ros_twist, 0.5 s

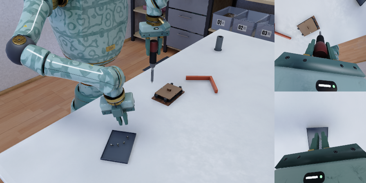R 502 -275 834, 0 25 -97, 73 66 17, 10. L 426 -14 997, 0 0 -100, -59 -81 0, 34. Base. Camera 1022 -780 1446, -55 62 -55, 75 67 0

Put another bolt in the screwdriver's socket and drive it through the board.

right_twist: {linear: {x: 0.051, y: -0.106, z: -0.076}, angular: {x: -0.41, y: -0.04, z: 0.28}}
right_gripper: {position: 0.010}
left_twist: {linear: {x: 0.010, y: 0.039, z: -0.049}, angular: {x: 0.01, y: 0.01, z: 1.05}}
left_gripper: {position: 0.025}
cmd_vel: {linear: {x: 0.000, y: 0.000}, angular: {z: 0.000}}
